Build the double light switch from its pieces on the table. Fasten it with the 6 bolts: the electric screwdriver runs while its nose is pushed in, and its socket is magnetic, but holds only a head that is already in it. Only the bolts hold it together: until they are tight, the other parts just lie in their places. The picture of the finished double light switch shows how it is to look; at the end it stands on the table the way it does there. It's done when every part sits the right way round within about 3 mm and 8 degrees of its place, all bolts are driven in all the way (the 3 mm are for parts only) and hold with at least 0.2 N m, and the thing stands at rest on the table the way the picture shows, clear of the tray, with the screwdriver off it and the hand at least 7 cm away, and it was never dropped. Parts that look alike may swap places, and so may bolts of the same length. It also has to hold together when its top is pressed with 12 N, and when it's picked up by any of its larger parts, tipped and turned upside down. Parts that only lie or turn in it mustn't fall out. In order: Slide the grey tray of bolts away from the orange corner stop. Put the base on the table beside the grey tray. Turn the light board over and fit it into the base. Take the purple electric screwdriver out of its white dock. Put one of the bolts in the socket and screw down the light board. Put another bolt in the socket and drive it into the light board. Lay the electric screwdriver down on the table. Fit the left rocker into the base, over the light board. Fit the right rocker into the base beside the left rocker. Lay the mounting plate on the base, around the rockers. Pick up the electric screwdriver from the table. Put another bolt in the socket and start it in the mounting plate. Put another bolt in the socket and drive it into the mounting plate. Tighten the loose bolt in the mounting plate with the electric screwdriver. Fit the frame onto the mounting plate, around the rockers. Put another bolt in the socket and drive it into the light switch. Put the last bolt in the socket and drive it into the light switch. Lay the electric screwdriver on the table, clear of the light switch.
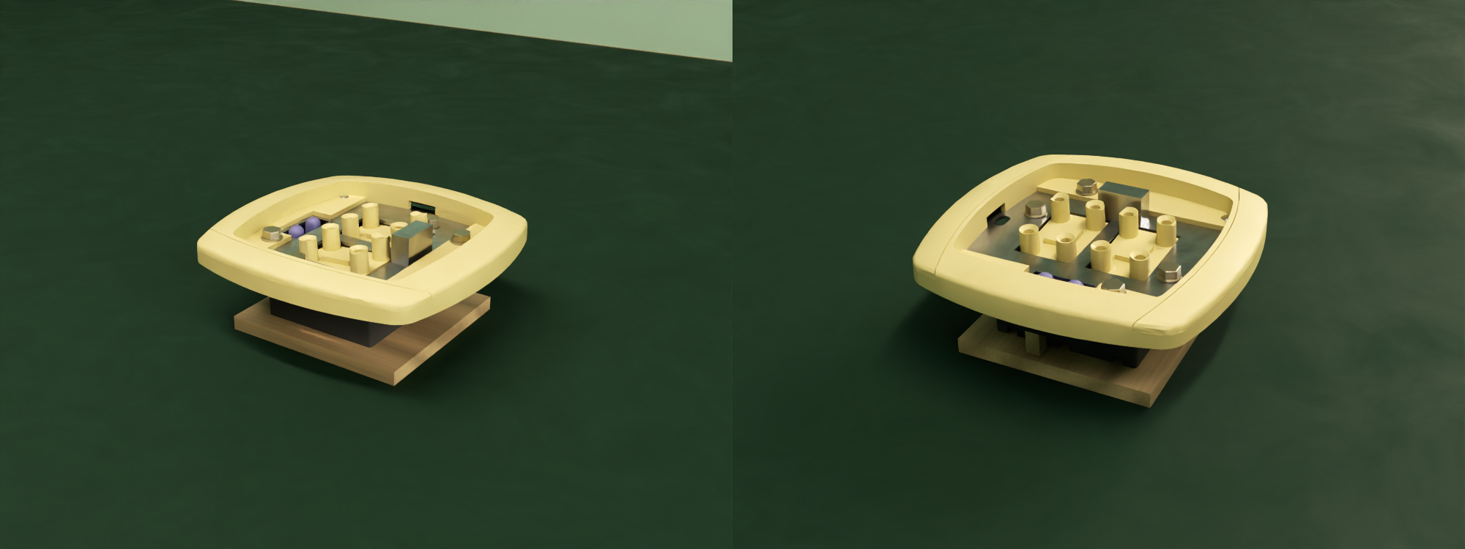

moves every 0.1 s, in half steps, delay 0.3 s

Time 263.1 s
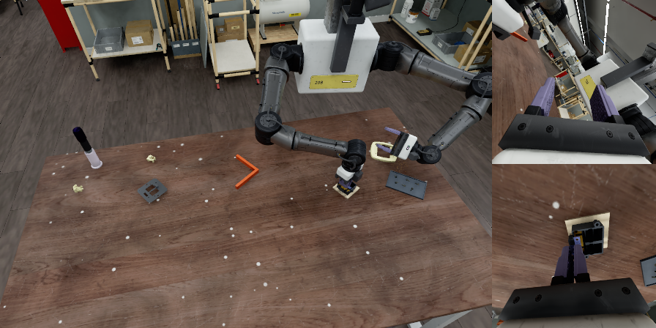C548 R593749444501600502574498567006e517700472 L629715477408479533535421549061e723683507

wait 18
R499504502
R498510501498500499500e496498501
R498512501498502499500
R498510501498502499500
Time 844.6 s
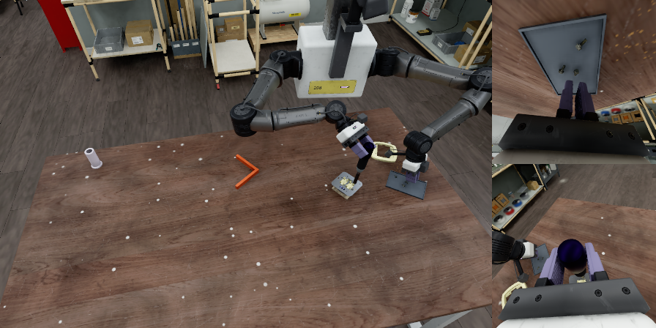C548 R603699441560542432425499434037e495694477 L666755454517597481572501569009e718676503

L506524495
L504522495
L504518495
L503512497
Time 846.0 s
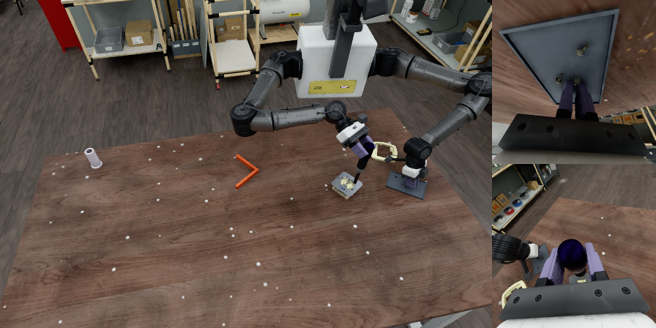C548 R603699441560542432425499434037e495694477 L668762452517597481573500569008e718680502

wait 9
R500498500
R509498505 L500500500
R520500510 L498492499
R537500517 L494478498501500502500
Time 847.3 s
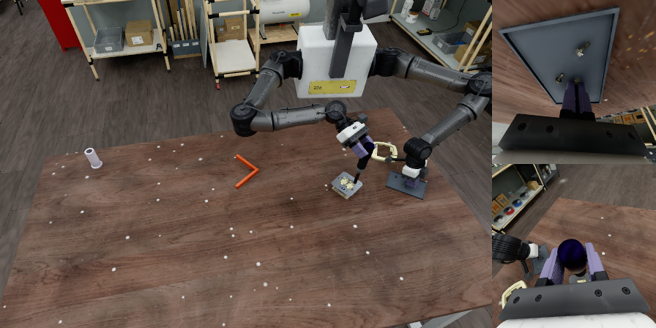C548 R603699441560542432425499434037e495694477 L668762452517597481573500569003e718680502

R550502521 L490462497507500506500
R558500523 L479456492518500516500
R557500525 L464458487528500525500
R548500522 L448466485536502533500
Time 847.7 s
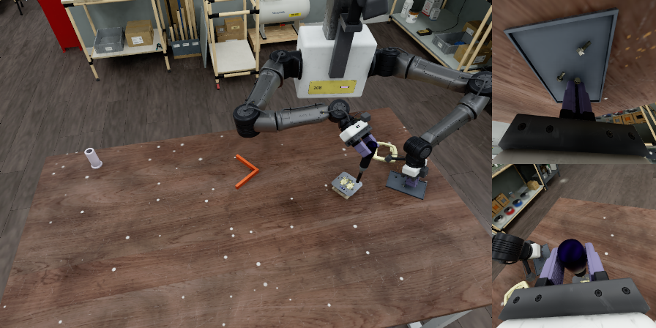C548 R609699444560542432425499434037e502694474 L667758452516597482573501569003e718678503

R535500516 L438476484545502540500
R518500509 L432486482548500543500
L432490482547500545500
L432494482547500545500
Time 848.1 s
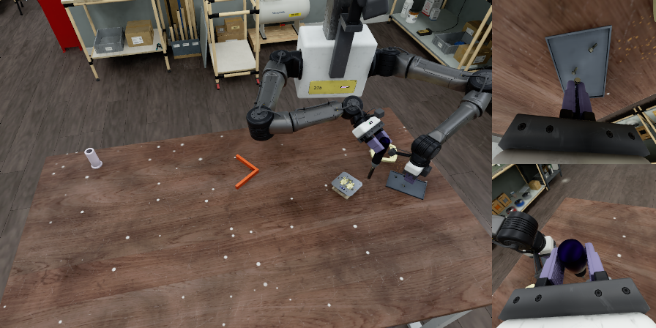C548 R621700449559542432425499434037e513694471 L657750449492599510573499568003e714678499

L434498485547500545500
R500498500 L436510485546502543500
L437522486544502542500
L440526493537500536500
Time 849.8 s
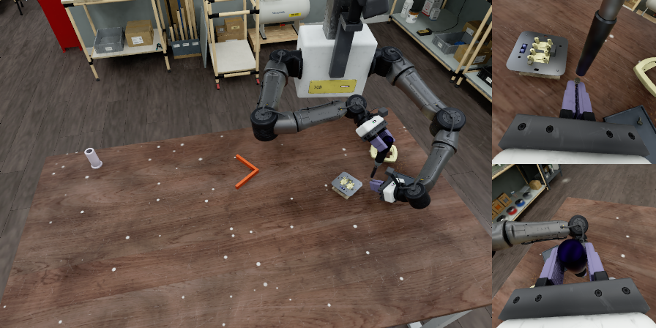C548 R622700449560542432425499434037e514694471 L624755448442549565574499567003e690706483

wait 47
L499496502
L497492503501500502500
L496490505
L496488505503500503500
L499488504
L499492502
L500492500
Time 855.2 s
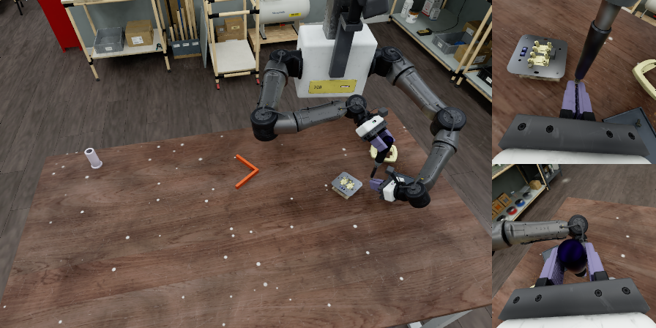C548 R622700449560542432425499434037e514694471 L623754449441548566574500567003e690705483

L499492498
L499492498
L498492499500498500500
L500492500500486500500
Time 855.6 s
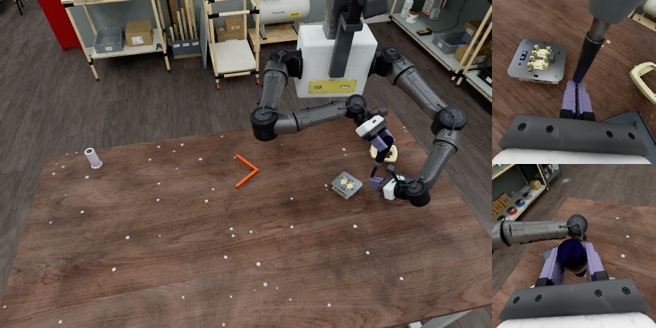C548 R622700449560542432425499434037e514694471 L623752449441547566574499567003e691705484

L502494501501474502500
L504496501501468502500
L504496501502466501500
L502496499500466500500
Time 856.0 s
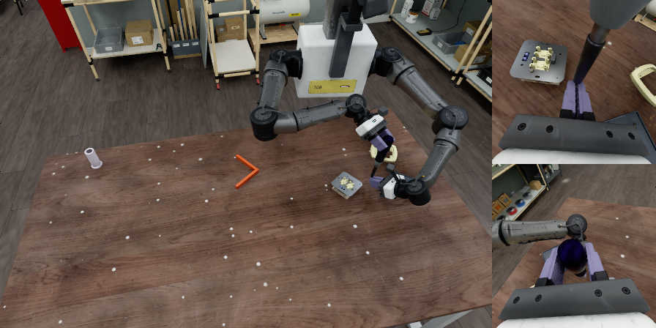C548 R621699449560542432425499434037e513694471 L623751449437548561570499572002e695704486

L502496499499468502500e540494526
L501496498499468502500
L500496500501468502500
L499496502501468502500
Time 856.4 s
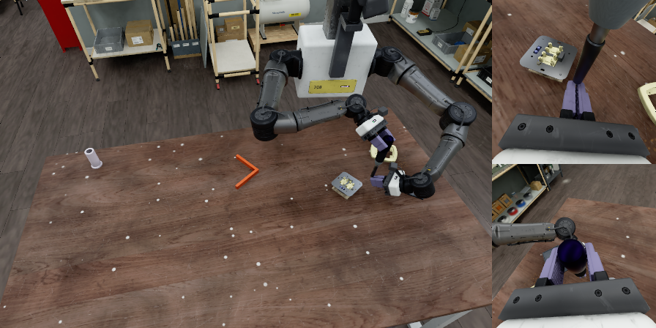C548 R622699449560542432425499434037e513694471 L623751450424547544549500587003e705704492

L499496502500466500500
L501496502500466500500
L503496503499468502500
L503496503499468502500
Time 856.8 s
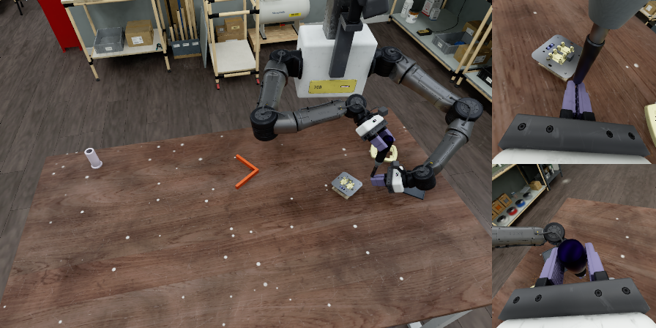C548 R622699449560542432425499434037e513694471 L623751450415547524527500596002e712703498

L502496501499468502500e523486521
L502498499501468502500
L501498498502468501500
L500498500500468500500
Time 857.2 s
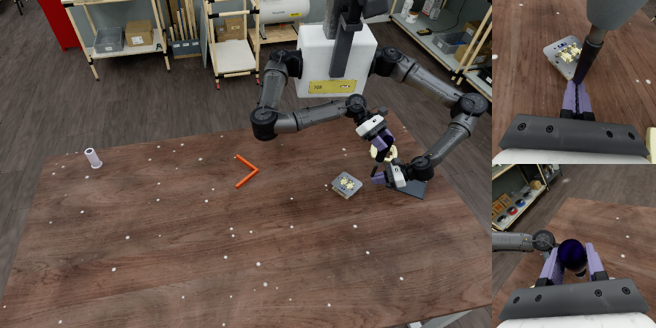C548 R622699449560542432425499434037e514694471 L623751451412547502502500600002e718701503

L500496500498472499500
L500496500499488502500
L499496502499506502500
L500498500500512500500
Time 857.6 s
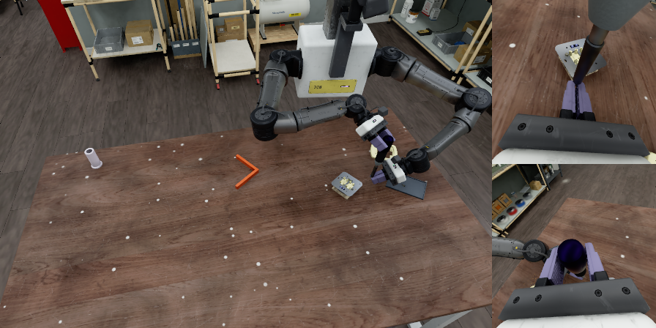C548 R622699449560542432425499434037e514694471 L622751451414547480478500597000e721697506

L500496500500510500500
hold
L500498500499502502500
hold
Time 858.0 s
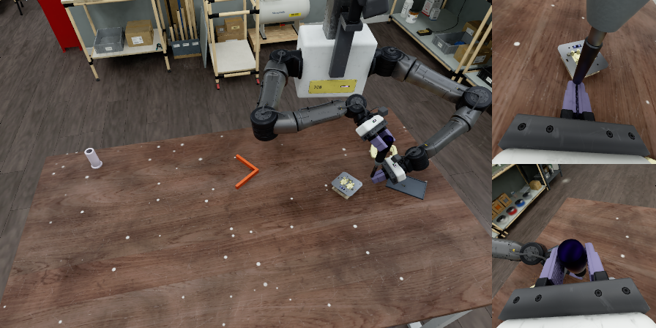C548 R622700449559542432425499434037e514694471 L622751451414547482480500598002e721698506

hold
hold
hold
hold
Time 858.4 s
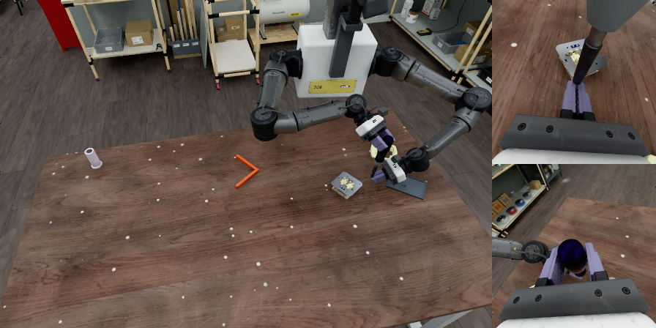C548 R622700449559542432425499434037e514694471 L622751451413547484481500598002e721699506

hold
hold
hold
hold
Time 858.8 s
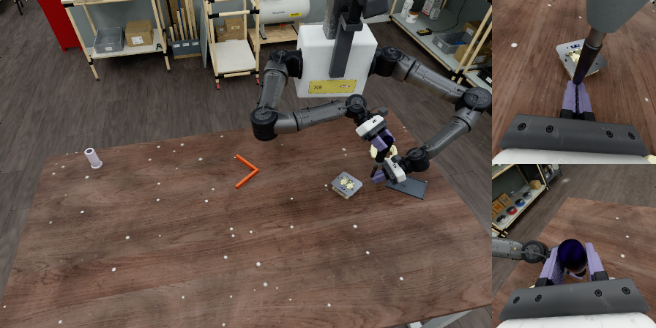C548 R622700449559542432425499434037e514694471 L622751451413547484481500598002e721699506

hold
hold
hold
hold
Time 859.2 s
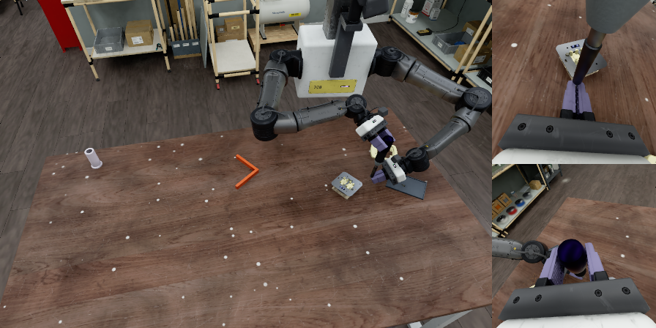C548 R622700449559542432425499434037e514694471 L622751451413547483481500598002e721699506

hold
hold
L500498500500498500500
L500502500499494502500
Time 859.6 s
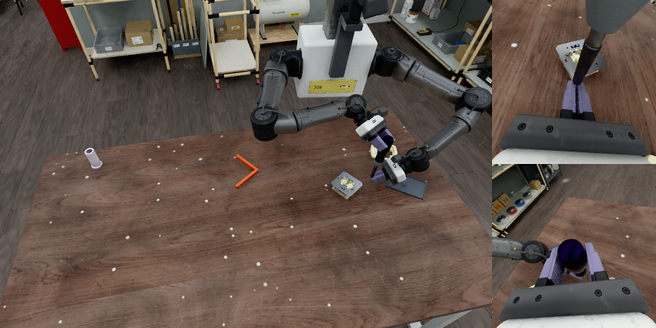C548 R622700449559542432425499434037e514694471 L622751451413547484481500598002e721699506

L502506501499490502500
L506512502500488500500
L506514502500490500500
L506514502
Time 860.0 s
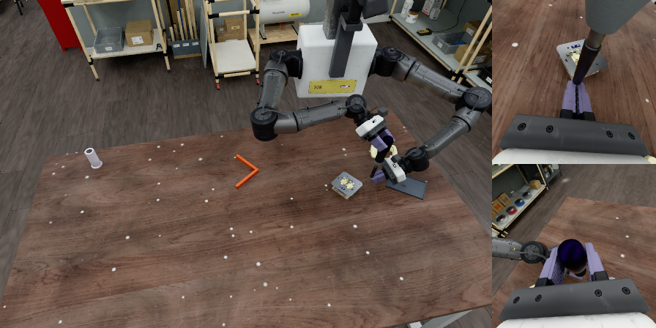C548 R622700449559543432425499434037e514694471 L622751451414546481478500598002e721699506

L506510502
hold
L500502500
L500502500
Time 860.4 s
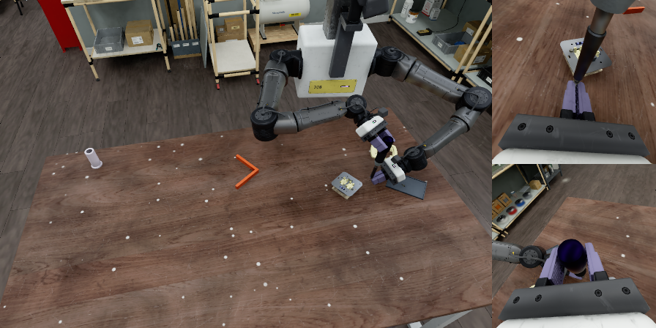C548 R622700449559543432425499434037e514694471 L623754452415546476473500596003e722700507

hold
hold
hold
hold
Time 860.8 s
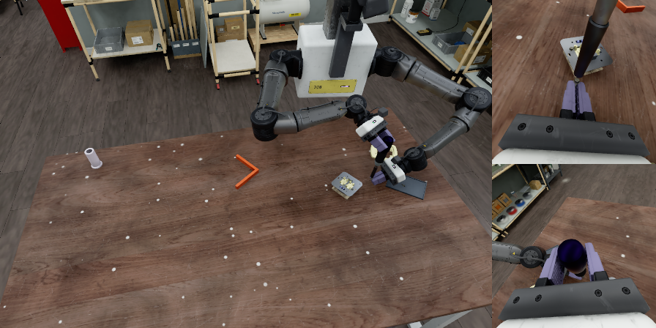C548 R622700449560542432425499434037e514694471 L623755452415546476473500596003e722700507

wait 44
L499498498
L497494497
L496490499
L496486499
L497488497
L499492498
L500494500
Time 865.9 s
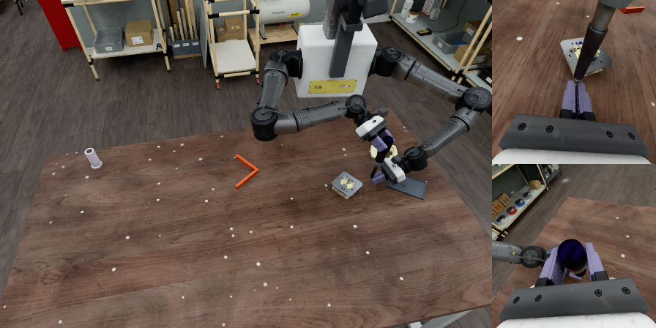C548 R622700449560542432425499434037e514694471 L623753452415546476473500596003e722698507

L500494500
L501496498501508498500
L499498496500522500500
L499498496499532502500
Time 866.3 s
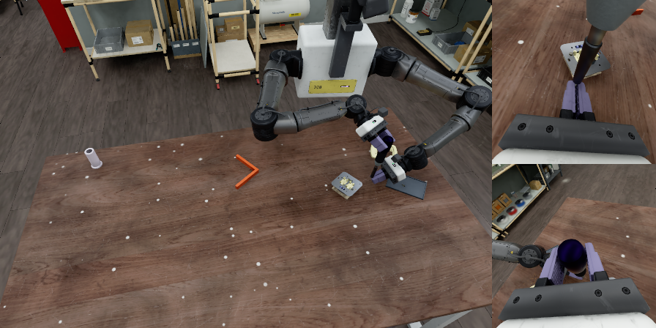C548 R622700449560542432425499434037e514694471 L622751452415546476473500596003e722697506

L501498498499532502500
L502496501500532500500
L502498501500532500500
L498498499499532502500
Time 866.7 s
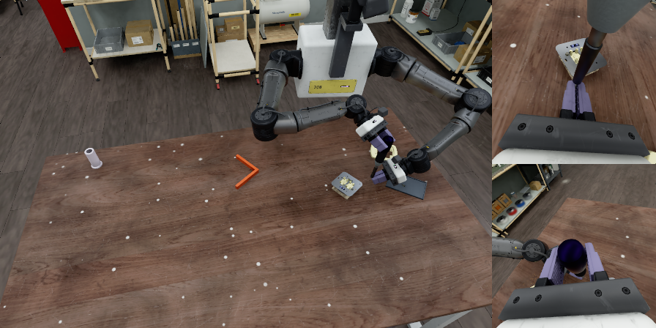C548 R622700449560542431425499434037e514694471 L623751451412547491490500600003e720702505

L497498497499532502500e471502471
L497498497500532500500
L497496495500532500500
L499498496500532500500
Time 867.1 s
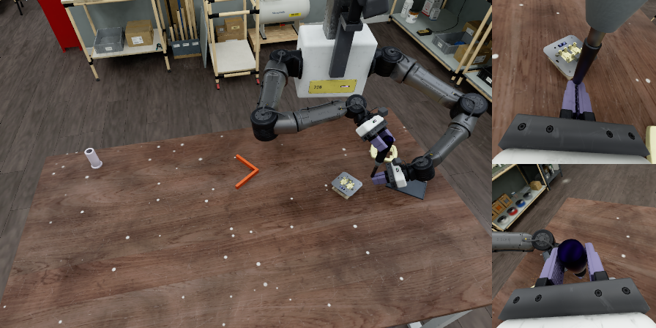C548 R622700449560543432425499434037e514694471 L623751451412546513514500599003e715704500

L501498496500532500500
L501498498500534500500
L501498498500534500500
L501498498500532500500
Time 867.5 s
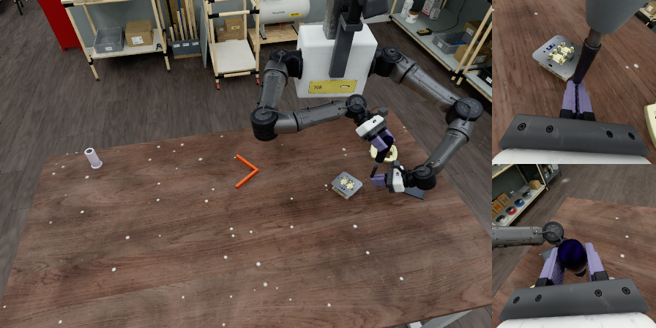C548 R622700449559542432425499434037e514694471 L623751450418547534538500592003e707704494

L498498499500532500500
L498498499500532500500
L496498499500532500500
hold
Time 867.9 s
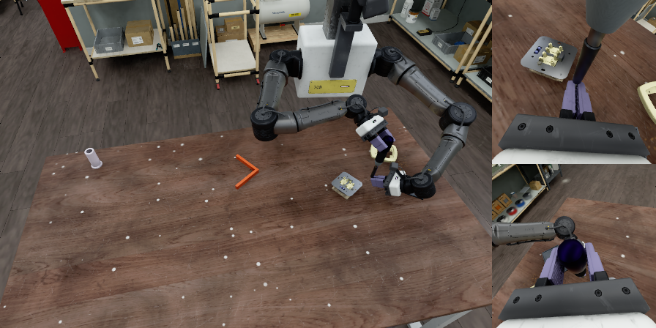C548 R622700449560542432425499434037e514694471 L623751449429547553560500580003e698705488

L499498498500500500500
L502498499502490501500
L504498501501488502500
hold
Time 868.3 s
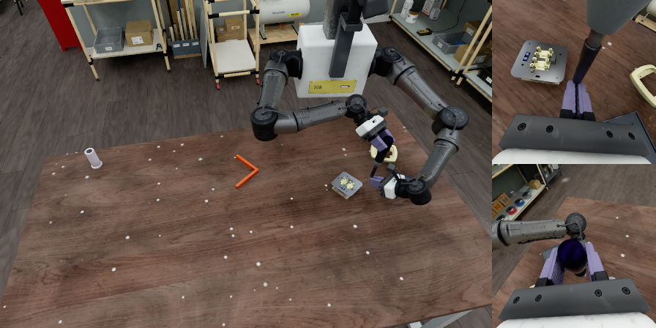C548 R621700449559543432425499434037e514694471 L623751449440547564573500569003e693705485

L500498500500498500500
hold
hold
hold
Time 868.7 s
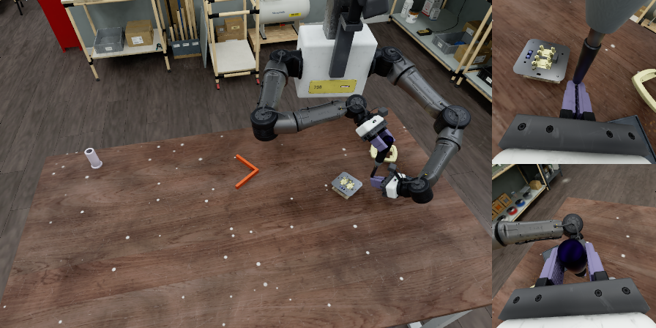C548 R622700449560543432425499434037e514694471 L623751449435547560568500573003e695706486

hold
hold
hold
hold
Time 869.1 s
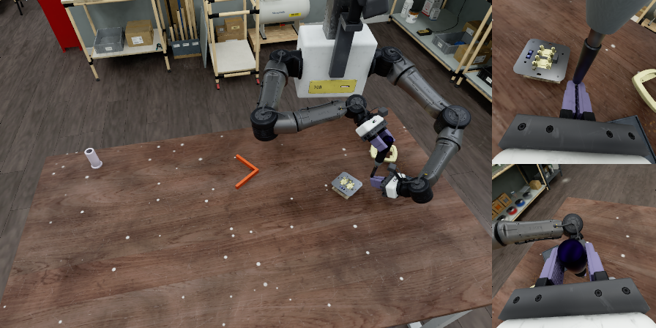C548 R622700449560543432425499434037e514694471 L623751449436547560568499573003e695705486

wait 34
L501500498500502500500
L501502498500504500500
L501504498502508501500
L501508498502510501500e482500491
L504512493500510500500
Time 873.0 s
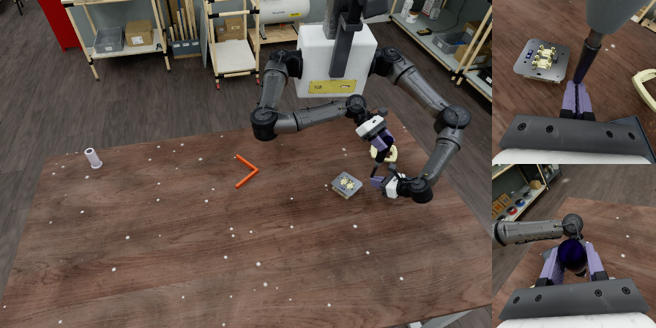C548 R622700449559542432425499434037e514694471 L623751449436547561569500573003e694706485

L510512488500508500500
L518510480498504499500
L526506476497502497500
L535496479490500491500
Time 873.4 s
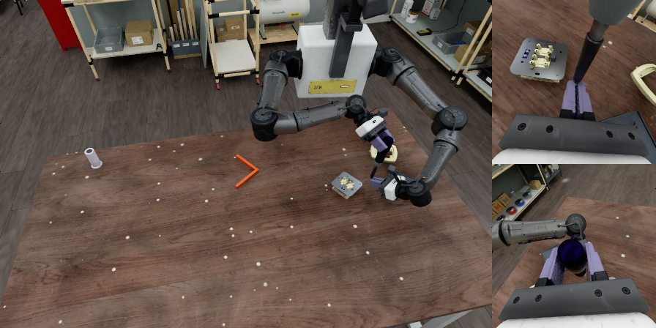C548 R622700449559543432425499434037e514694471 L624753448440547565574499568003e690706483

L541486487482498482500
L551478498472498473500
L557476510463498464500
L560482517456496458500e570420537
